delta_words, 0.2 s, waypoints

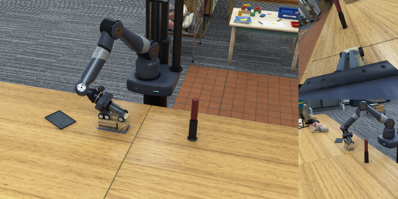R -132 1024 1544, 87 44 -24, -27 0 -96, 10. Base. Camera 1120, 0 53 85, 100 -1 0

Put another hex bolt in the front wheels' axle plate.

R right 0 tipaway 0
